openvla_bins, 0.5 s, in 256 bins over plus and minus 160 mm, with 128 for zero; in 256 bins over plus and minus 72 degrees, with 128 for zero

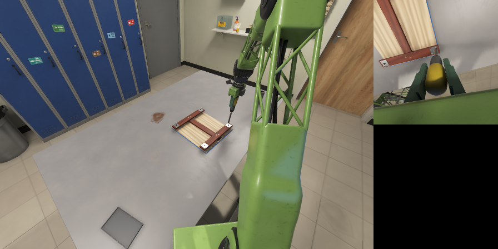R 296 -124 967, -2 73 68, 71 -47 52, 34. Base. Head -5 42. Camera 748, 0 -74 -67

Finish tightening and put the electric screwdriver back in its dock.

128 130 131 128 128 128 55 128 128 128 128 128
